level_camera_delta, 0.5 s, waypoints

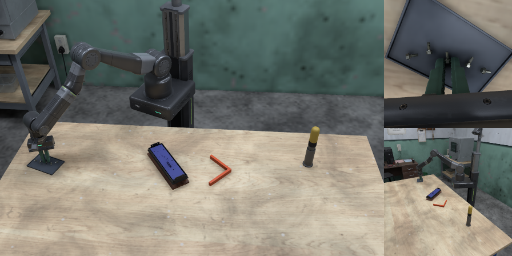R -710 1329 1388, 1 100 -5, -98 0 -20, 8. Base. Camera 1344, -1 64 77, 100 2 0

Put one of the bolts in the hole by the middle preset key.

R501476501500500500492 B500500500
